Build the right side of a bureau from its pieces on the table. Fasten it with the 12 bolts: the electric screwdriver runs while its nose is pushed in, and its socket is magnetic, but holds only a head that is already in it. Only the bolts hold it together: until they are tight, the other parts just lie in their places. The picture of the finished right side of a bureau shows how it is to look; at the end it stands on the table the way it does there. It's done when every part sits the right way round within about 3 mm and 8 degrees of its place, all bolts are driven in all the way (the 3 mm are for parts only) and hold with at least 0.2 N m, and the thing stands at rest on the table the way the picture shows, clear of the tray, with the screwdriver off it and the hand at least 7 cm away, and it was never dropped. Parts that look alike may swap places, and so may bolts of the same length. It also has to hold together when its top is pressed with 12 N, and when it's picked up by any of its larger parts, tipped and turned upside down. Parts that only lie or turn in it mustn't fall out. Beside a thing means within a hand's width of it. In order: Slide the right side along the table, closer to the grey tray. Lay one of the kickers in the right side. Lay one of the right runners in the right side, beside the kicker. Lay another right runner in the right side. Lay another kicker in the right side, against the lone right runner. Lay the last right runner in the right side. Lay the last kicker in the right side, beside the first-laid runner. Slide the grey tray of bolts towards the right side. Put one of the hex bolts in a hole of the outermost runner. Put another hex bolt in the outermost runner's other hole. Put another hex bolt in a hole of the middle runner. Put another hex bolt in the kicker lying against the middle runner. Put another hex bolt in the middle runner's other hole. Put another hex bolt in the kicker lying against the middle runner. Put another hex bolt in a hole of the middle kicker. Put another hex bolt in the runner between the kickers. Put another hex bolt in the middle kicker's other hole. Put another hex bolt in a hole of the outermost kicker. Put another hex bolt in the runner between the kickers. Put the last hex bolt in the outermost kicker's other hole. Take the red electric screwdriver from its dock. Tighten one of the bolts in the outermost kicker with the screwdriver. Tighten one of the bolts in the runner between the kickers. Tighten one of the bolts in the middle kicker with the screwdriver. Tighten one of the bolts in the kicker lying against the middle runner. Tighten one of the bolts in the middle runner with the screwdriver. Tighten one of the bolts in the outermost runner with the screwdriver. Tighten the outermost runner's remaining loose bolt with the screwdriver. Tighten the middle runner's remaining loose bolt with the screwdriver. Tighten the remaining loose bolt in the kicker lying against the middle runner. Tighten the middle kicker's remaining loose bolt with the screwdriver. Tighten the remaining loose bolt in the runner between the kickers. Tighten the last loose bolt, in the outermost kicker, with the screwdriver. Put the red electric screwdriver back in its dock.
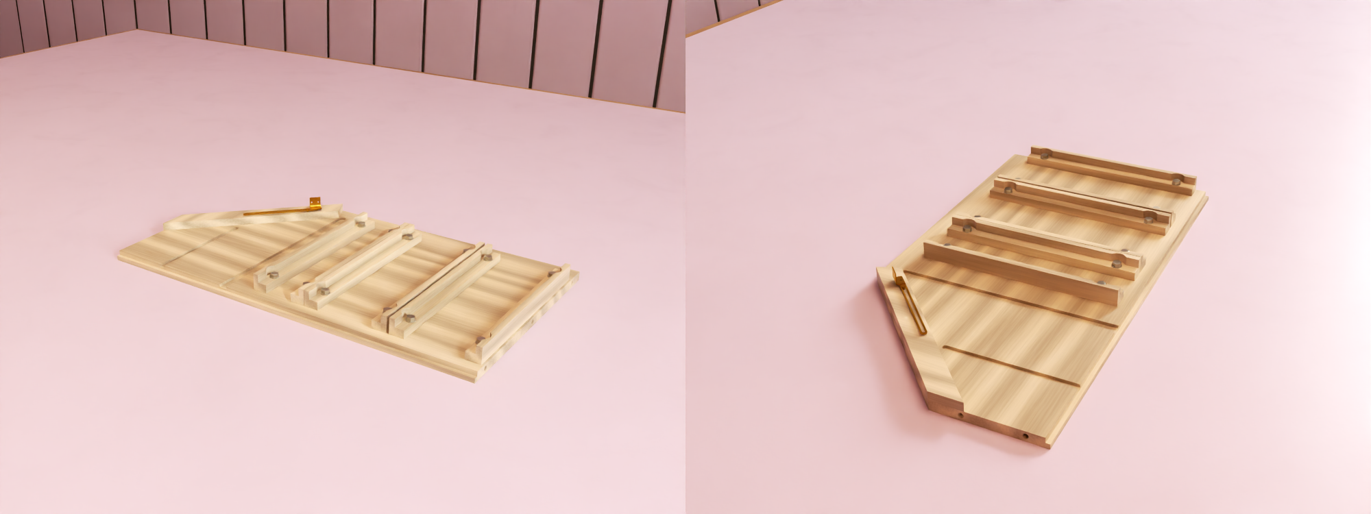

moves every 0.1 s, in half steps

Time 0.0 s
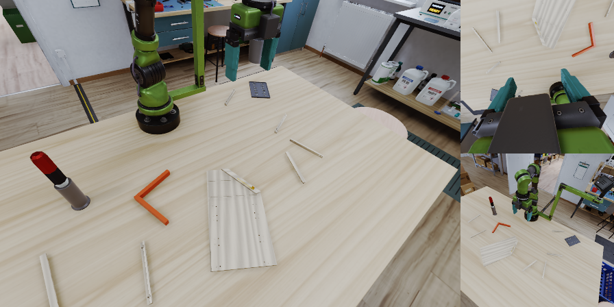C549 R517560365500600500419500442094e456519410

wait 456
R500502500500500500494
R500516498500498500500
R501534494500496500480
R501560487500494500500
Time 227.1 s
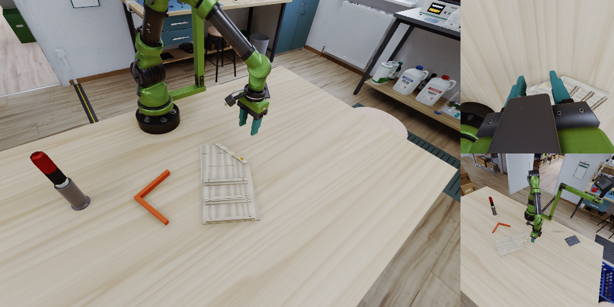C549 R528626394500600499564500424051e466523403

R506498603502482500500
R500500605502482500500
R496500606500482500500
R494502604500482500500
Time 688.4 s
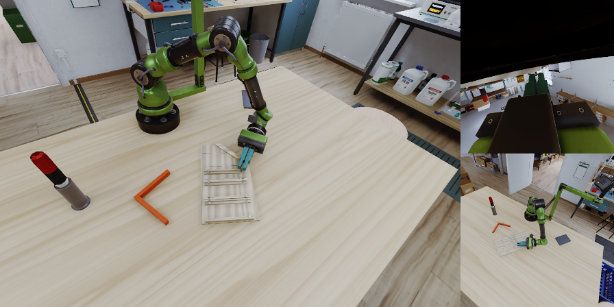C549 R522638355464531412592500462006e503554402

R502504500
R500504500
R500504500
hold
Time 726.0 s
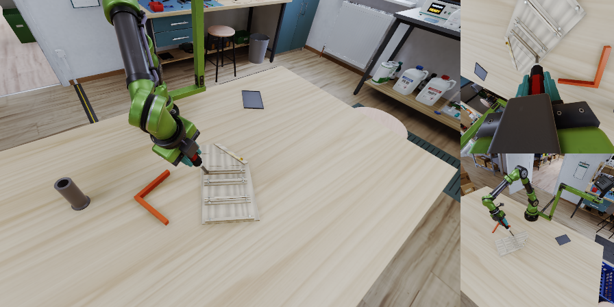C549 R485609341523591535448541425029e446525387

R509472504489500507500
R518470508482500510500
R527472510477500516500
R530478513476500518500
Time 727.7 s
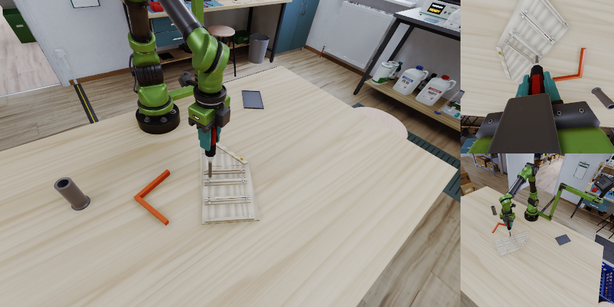C549 R496602346500600500443500418029e450519403

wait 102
R496506501
R492512502
R492514502
R496512501
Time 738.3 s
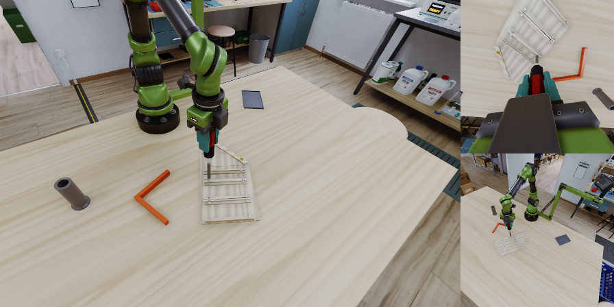C549 R495604347500600500443500418029e450519404

R498508500
R498506500
R500504502
R500502502
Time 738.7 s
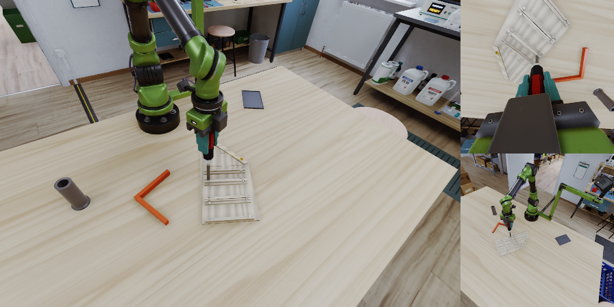C549 R495605347500600500443500418029e450519403

R500504502
R500506502
hold
R500506502
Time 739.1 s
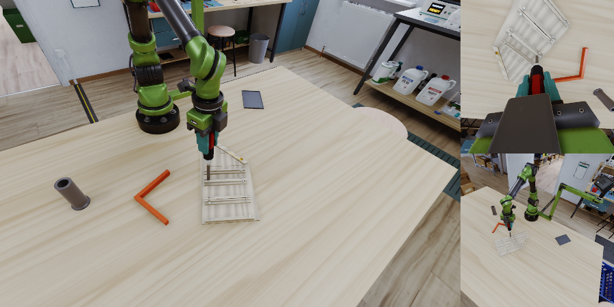C549 R495606347500600500443500418029e450519403

hold
R500506502
hold
R500508502
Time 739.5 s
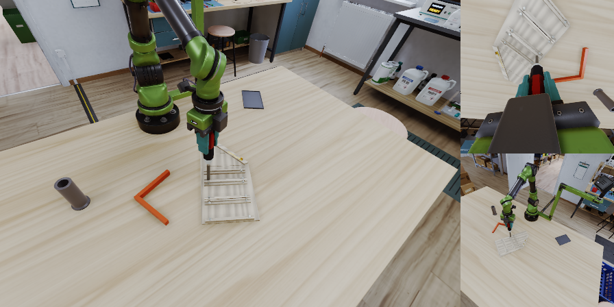C549 R495606347500600500443500418029e450519403

hold
hold
R500506502
hold
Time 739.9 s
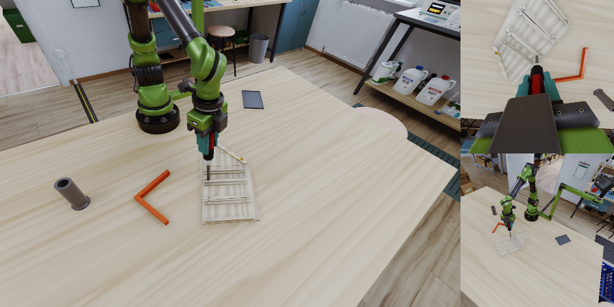C549 R495606347500600500443500418029e450519403

R500506502
hold
R500506500500500500500
hold
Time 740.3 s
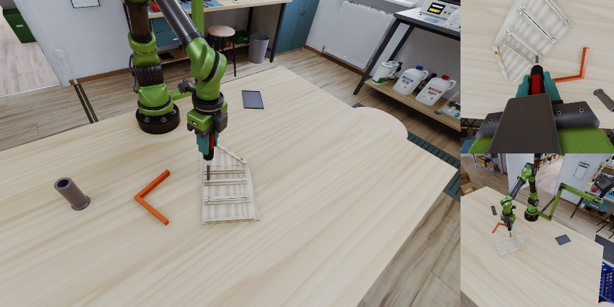C549 R495606347500600500443500418029e450519403

R500506500
hold
hold
R500506500
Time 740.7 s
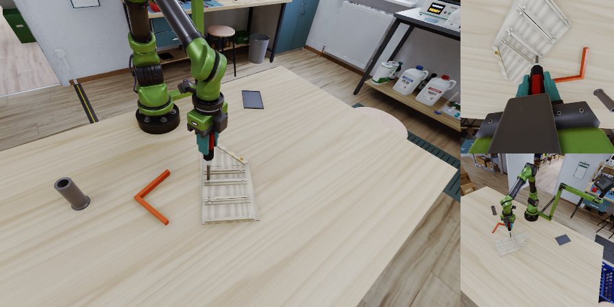C549 R495606347500600500443500418029e450519403

hold
hold
hold
hold
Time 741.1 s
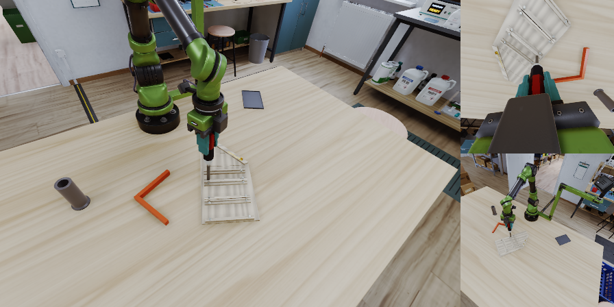C549 R495607347500600500443500418029e450519403

R500506500
R500508500
R500510500
R500510500
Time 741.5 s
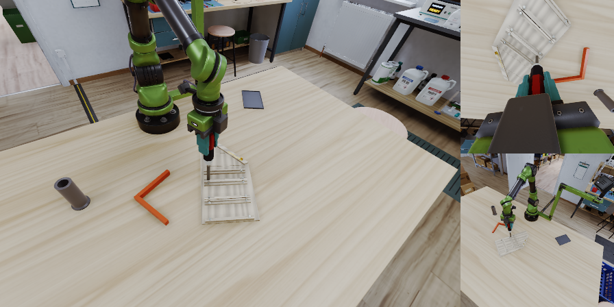C549 R495607347500600500443500418029e450519403

hold
hold
R500508500
hold
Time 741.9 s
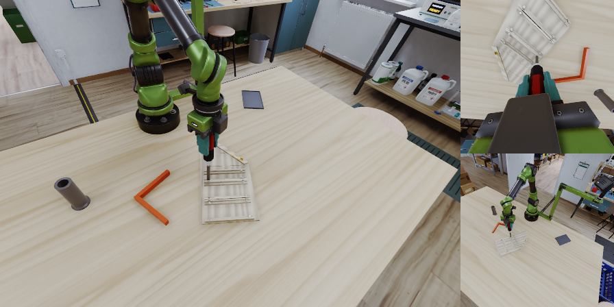C549 R495607347500600500443500418029e450519403

hold
R500508500
hold
R500510500
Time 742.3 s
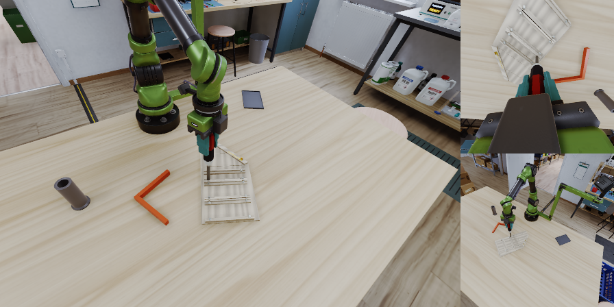C549 R495607347500600500443500418029e450519402

hold
hold
hold
hold
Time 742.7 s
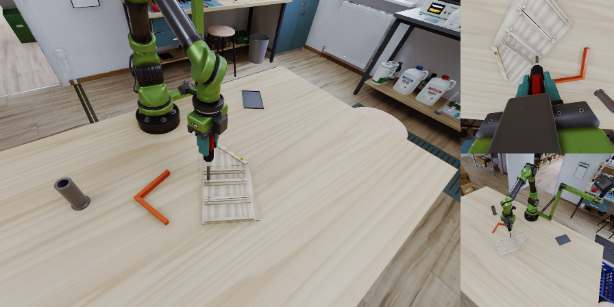C549 R495608347500600500443500418029e450519402

hold
R500510500
hold
hold
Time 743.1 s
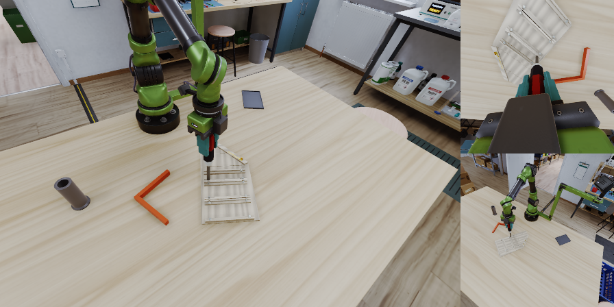C549 R495608347500600500443500418029e450519402

hold
hold
hold
hold
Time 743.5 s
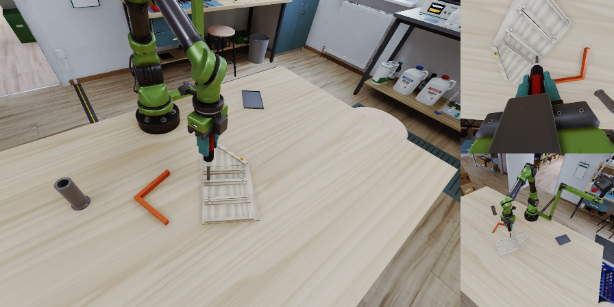C549 R495608347500600500443500418029e450519402

hold
R498510500
hold
hold
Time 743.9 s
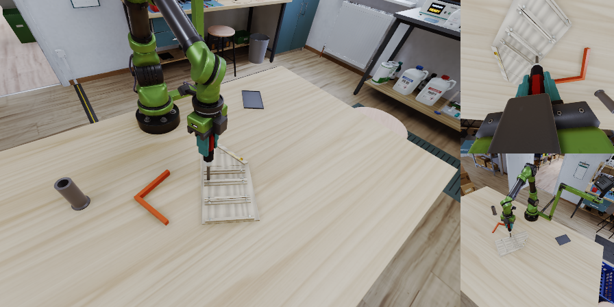C549 R495608347500600500443500418029e450519402

hold
hold
hold
R500510500
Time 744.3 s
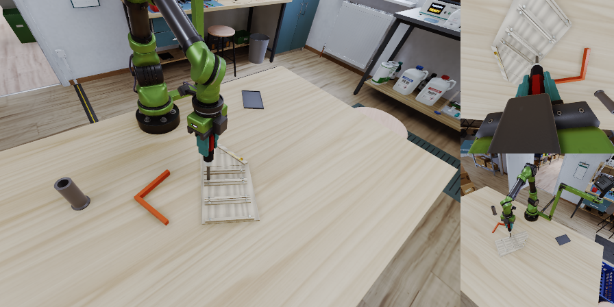C549 R495608347500600500443500418029e450519402

hold
hold
hold
hold
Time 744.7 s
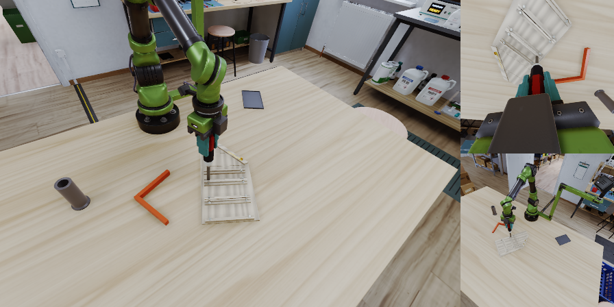C549 R495608347500600500443500418029e450519402

hold
hold
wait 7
R500508500
R500500502
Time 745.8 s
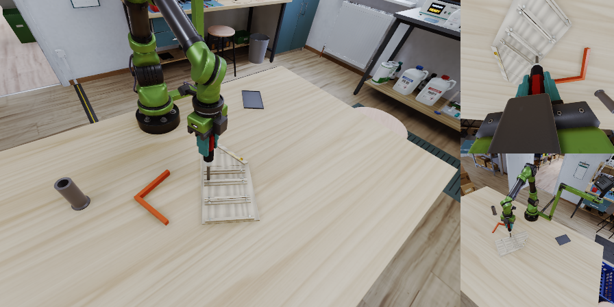C549 R495608347500600500443500418029e450519402

R501494504498500500500
R507496511495500503500
R512500516489500507500
R515502521488500509500
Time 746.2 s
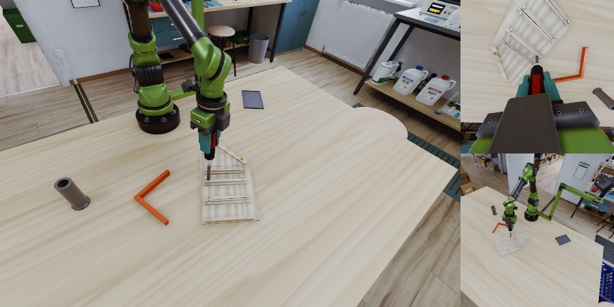C549 R496607349496600495443494418029e450519405

R516502523486500510500
R518504524484500512500
R519506526484500512500
R519508526484500510500
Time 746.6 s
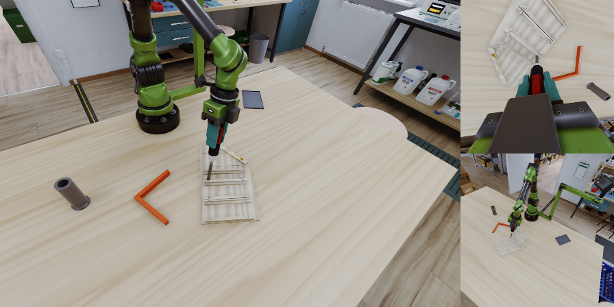C549 R499608353488598484444480420029e452518408

R516508525484500510500
R516510523486500510500
R513510520488500509500
R510508516490500509500
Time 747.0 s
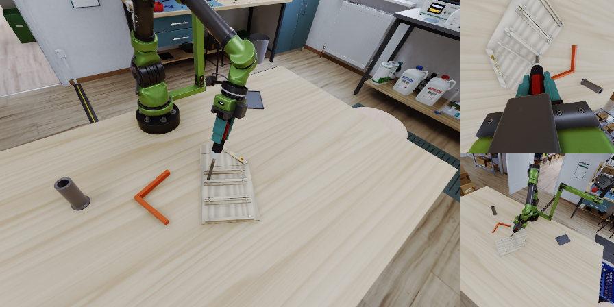C549 R503610359478592469447462424029e455519408

R507504511493500506500
R504492507
R500478500504500499500
R494470483513500493500
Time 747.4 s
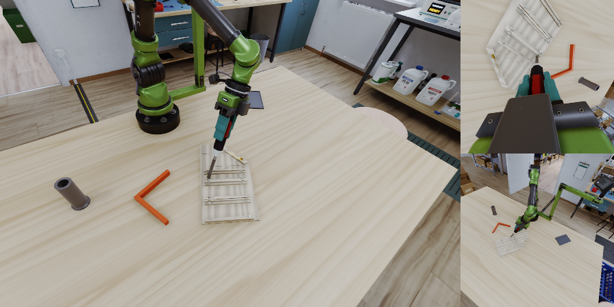C549 R504609361476591466448458425029e456519409

R486470466520500487500
R481474455524500482500
R480478449526500479500
R479484447526500479500
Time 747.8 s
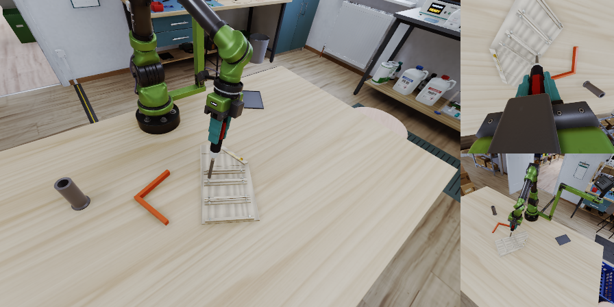C549 R500603352488598484444480420029e451518408

R480490451524500482500
R482496461520500487500
R487498472514500490500
hold
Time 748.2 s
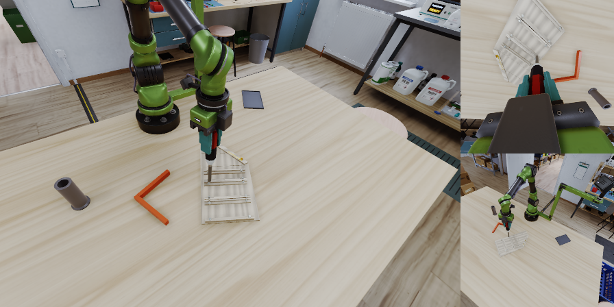C549 R496602343499600499443499418029e451520401

R499498496
hold
hold
hold
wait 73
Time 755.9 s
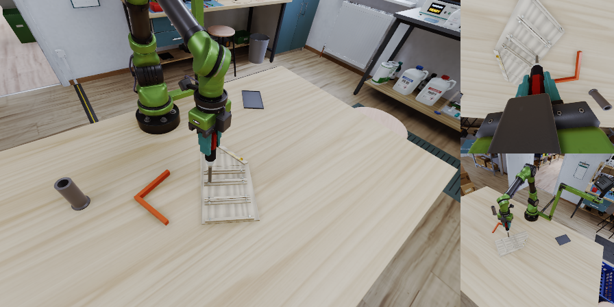C549 R496602342500600500443500418029e451520401

R498502500
R494508501502500500500
R492512502
R494512501
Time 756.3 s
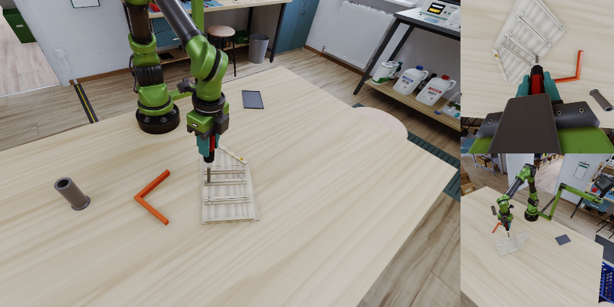C549 R495604343500600501443500418029e451520401

R498508500
R500506500
R500506502
R500504502
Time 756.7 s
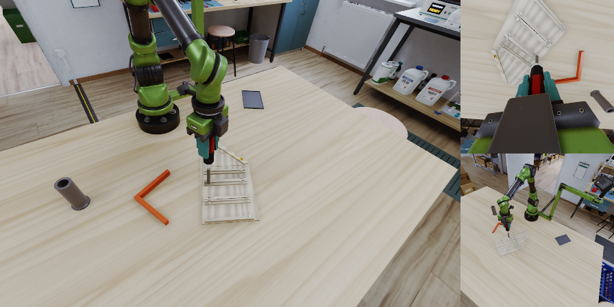C549 R495605343500600500443500418029e451520400

R500504502
hold
R500506502
hold
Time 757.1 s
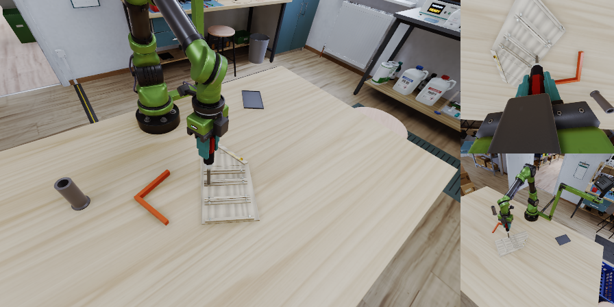C549 R495606343500600499443499418029e451520400

R499506504
hold
R499506502
hold
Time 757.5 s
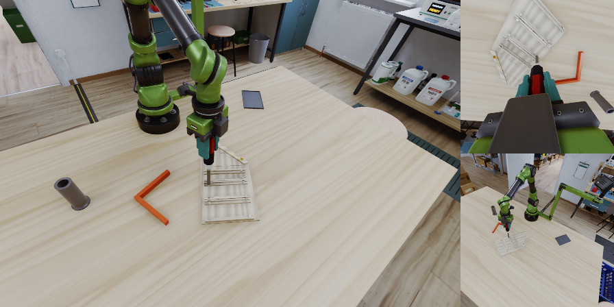C549 R495606343500600499443499418029e451520401

R501508504
hold
R499508504
hold
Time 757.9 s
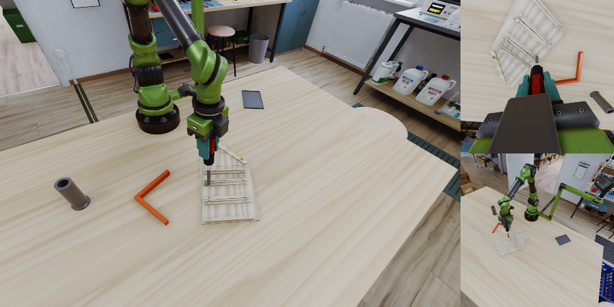C549 R495606343500600499443499418029e451520401

hold
hold
hold
R499508504
hold
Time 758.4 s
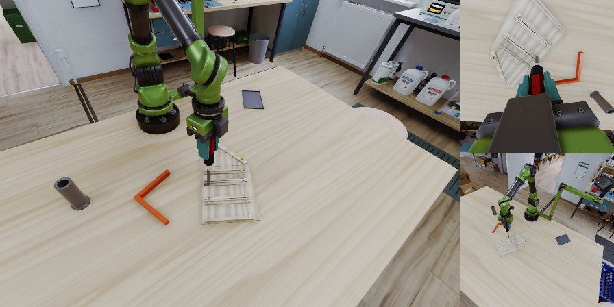C549 R495606342500600499443499418029e451520401

hold
R499508504
hold
hold
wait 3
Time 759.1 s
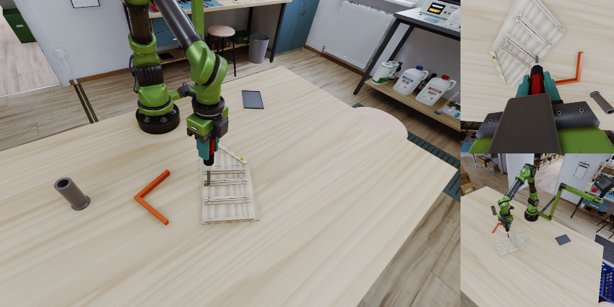C549 R495606342500600499443499418029e451520400

hold
hold
hold
hold
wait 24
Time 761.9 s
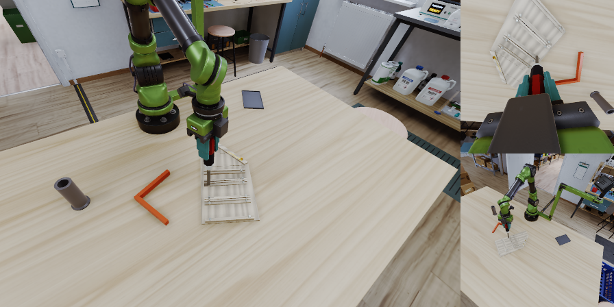C549 R495606342500600499443499418029e451520400

hold
hold
hold
hold
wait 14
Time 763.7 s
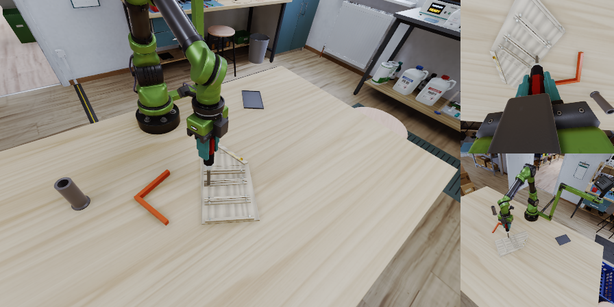C549 R495606342500600499443499418029e451520400

hold
hold
hold
hold
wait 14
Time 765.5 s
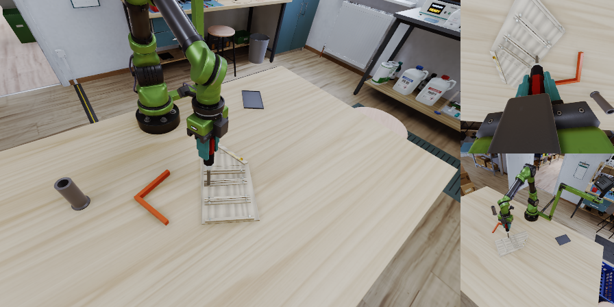C549 R495606342500600499443499418029e451520400

hold
hold
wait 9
R499504504
hold
